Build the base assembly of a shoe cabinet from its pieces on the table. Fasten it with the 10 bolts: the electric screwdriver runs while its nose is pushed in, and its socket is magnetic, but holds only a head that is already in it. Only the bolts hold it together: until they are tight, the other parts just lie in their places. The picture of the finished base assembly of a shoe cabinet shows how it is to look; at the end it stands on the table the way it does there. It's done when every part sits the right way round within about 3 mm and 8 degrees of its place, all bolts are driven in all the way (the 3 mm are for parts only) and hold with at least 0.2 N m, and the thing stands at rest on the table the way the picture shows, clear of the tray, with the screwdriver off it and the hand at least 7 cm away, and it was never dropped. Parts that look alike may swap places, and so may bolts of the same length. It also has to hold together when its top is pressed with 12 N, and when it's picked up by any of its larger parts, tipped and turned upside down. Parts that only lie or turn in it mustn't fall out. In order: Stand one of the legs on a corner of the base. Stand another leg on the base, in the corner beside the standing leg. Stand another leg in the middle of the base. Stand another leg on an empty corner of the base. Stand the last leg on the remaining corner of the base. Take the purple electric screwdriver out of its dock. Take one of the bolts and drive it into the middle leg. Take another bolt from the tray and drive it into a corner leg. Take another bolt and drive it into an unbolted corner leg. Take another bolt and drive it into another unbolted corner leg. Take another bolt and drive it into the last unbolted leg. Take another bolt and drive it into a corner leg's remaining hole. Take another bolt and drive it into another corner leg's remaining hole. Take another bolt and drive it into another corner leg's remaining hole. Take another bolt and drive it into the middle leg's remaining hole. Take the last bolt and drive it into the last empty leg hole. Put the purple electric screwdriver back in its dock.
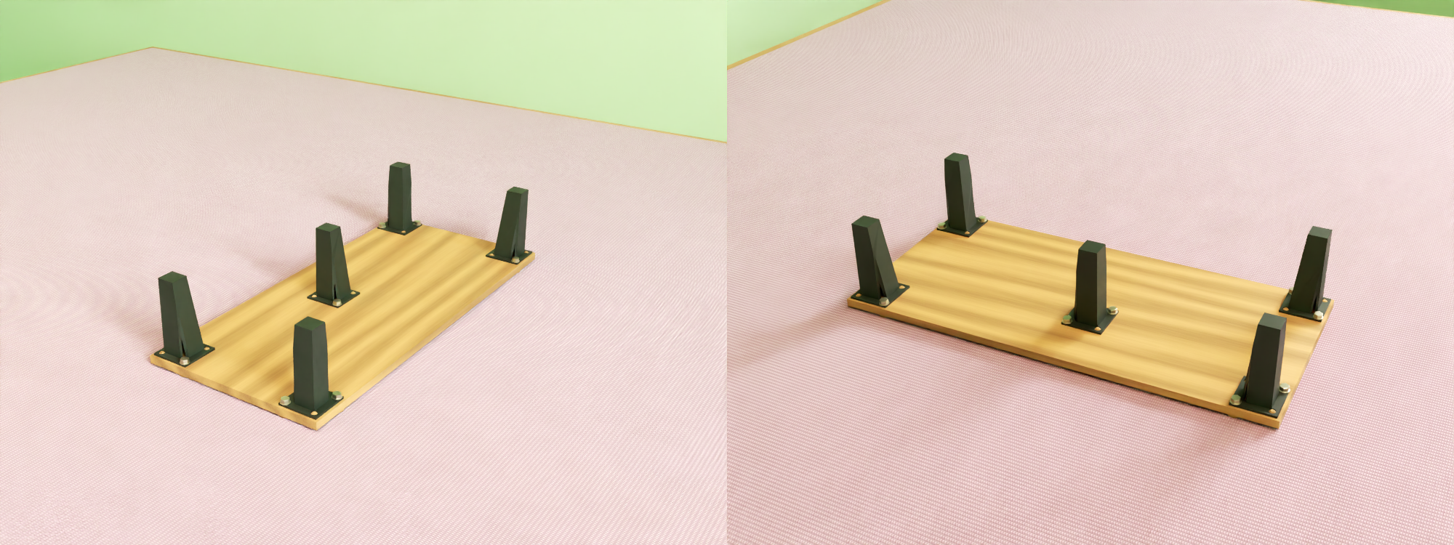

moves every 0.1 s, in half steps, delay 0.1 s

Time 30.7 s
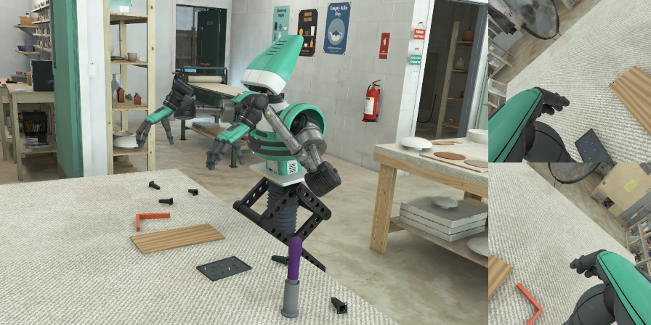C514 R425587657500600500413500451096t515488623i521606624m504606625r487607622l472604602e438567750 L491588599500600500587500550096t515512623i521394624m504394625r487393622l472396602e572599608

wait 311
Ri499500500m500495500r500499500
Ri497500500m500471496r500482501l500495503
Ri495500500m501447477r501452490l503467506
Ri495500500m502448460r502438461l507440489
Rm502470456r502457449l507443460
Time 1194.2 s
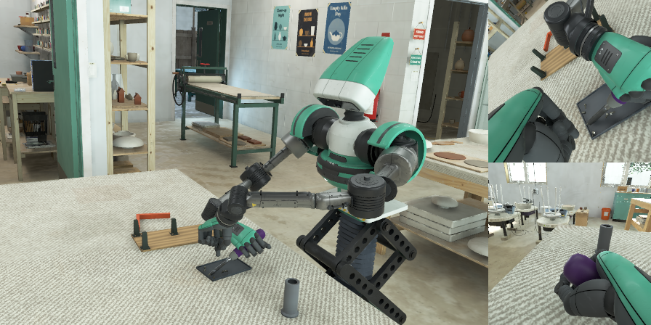C514 R526654577566575505538473411000t535562603i520535571m505536568r491532563l478531560e518620670 L490643550500600499561499421000t521456581i517453624m506457574r490460566l478461560e585585524

R496502506512490510500
R494502510518486513500
R496500508514490510500m501509488
R500498500502498502500
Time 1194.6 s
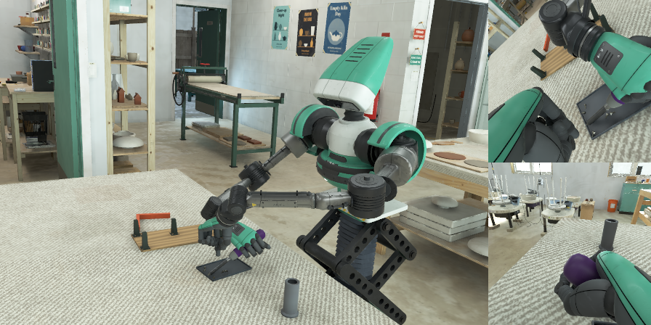C514 R525655578561578513544481412000t535562603i520535572m505536568r491532563l478531560e517617668 L490643551500600499561499421000t521456581i517453624m506457574r490460566l478461560e585585524

R504498492488508492500
R506498486476516487500
R506496486471518485500e519528527
R504496488474516487500
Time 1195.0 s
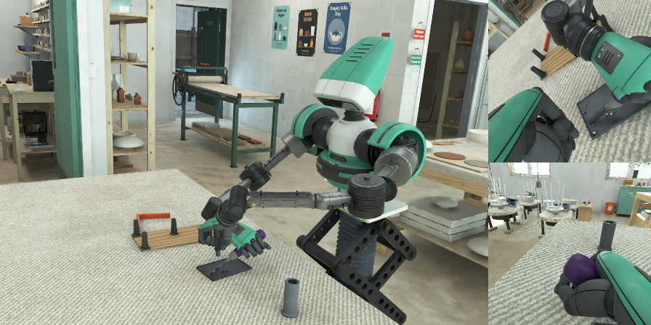C514 R526655576565576502537471412000t535562603i520535572m505536568r491532563l478531560e519621671 L490643551500600499561499421000t521456581i517453624m506457574r490460566l478461560e585585524

R502496492484510491500
R500498498498500498500i502510483
R498502506514490508500
R498504512520484511500
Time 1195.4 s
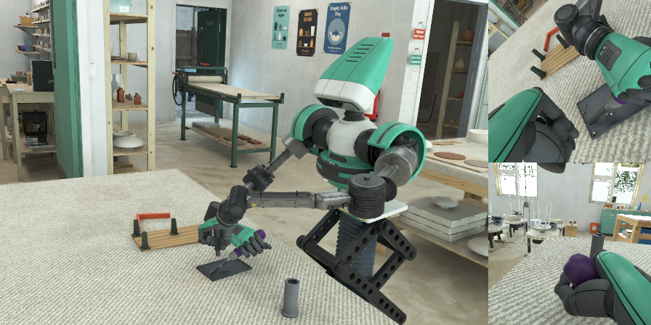C514 R527654575569572492530462413000t535562603i520535571m505536568r491532563l478531560e521623673 L490643551500600499561499421000t521456581i517453624m506457574r490460566l478461560e585585524

R502502510514488508500
R510500510506496506500
R525502515498498508500
R535502519492500512500r499511491 L502498502
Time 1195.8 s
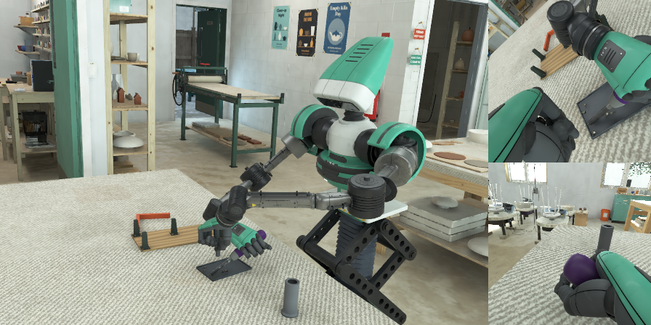C514 R527655577564577503538472412000t535562603i520535571m505536568r491532563l478531560e518620671 L489643550500600499561499421000t521456581i517453624m506457574r490460566l478461560e585585524

R533500517490500514500
R524498513492500512500l499510488
hold
hold
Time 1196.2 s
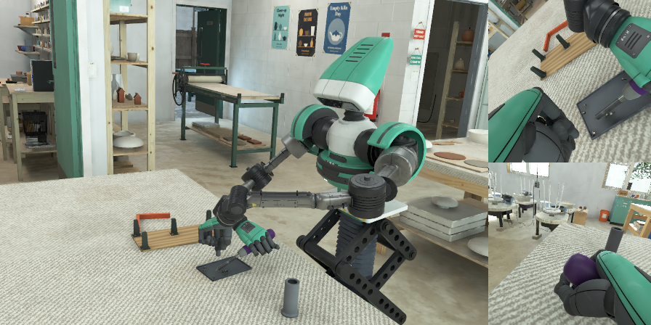C514 R534656580557582499541471413000t536562603i520535571m505536568r491532563l478531560e520623679 L490643551500600499561499421000t521456581i517453624m506457574r490460566l478461560e585585524

R500498500500500502500
hold
hold
Rr499512492
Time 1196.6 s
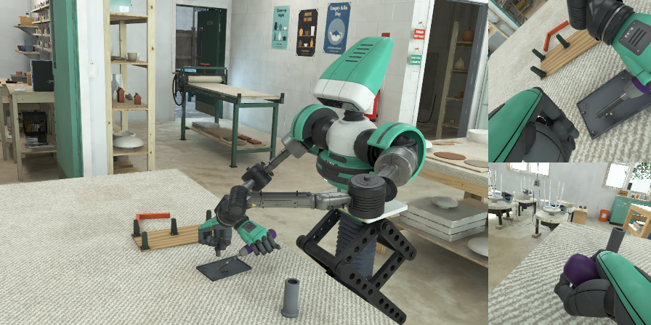C514 R534656580557582499541471413000t536562603i520535571m505536568r491532563l478531560e520623679 L490643550500600499561499421000t521456581i517453624m506457574r490460566l478461560e585585524

Rl500511489
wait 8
Rm501509489
hold
hold
hold
hold
hold
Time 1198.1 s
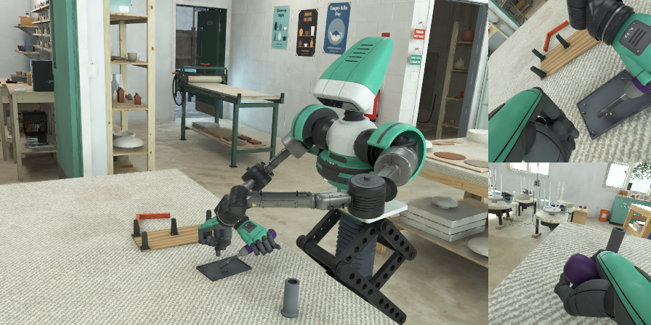C514 R534656580557582499541471413000t536562603i520535571m506536568r491532563l478531560e520623679 L490643551500600499561499421000t521456581i517453624m506457574r490460566l478461560e585585524

hold
hold
hold
hold
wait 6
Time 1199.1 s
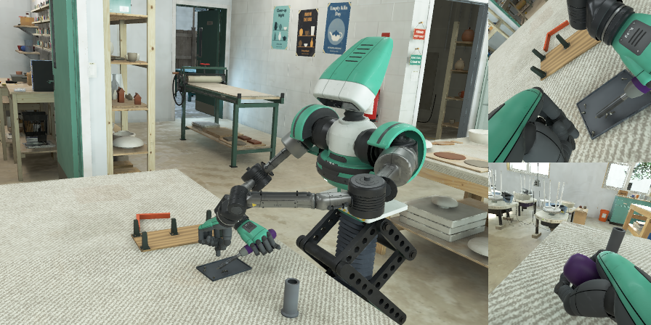C514 R534656580557582499541471413000t536562603i520535571m506536568r491532563l478531560e520623679 L490643551500600499561499421000t521456581i517453624m506457574r490460566l478461560e585585524

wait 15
Rr498511491
Rm500509489
hold
hold
hold
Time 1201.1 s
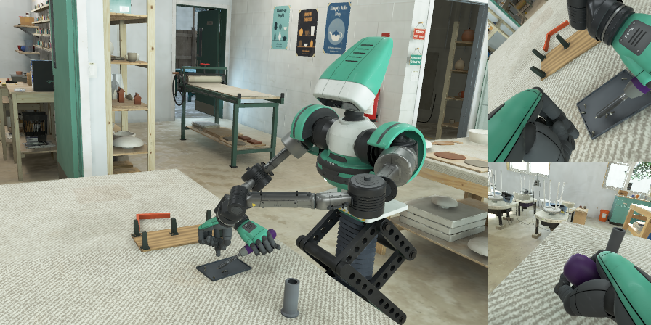C514 R534656580557582499541471413000t536562603i520535571m505536568r490532563l478531560e520623679 L490643551500600499561499421000t521456581i517453624m506457574r490460566l478461560e585585524

hold
Rr499512492
hold
Rm501509489
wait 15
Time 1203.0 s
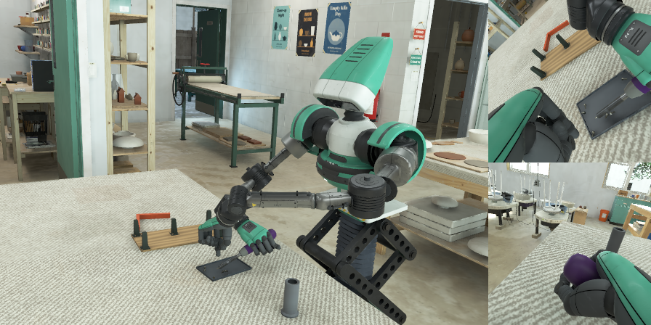C514 R534656580557582499541471413000t535562603i520535571m505536568r491532563l478531560e520623679 L490643551500600499561499421000t521456581i517453624m506457574r490460566l478461560e585585524

hold
hold
Ri501510483
hold
Rr499512491
hold
hold
Ri502510483
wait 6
Rr499512492
hold
hold
hold
hold
hold
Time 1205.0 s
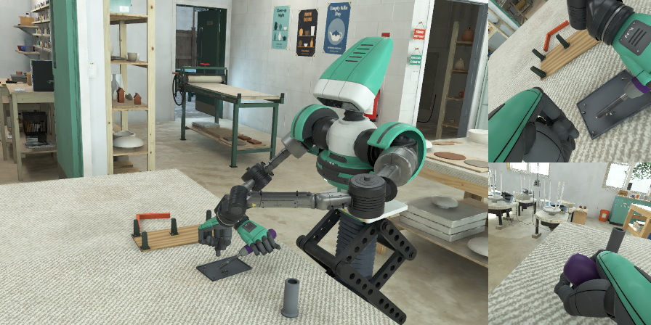C514 R534656580557582499541471413000t535562603i520535571m505536568r491533563l478531560e520623679 L490643551500600499561499421000t521456581i517453624m506457574r490460566l478461560e585585524

hold
hold
hold
hold
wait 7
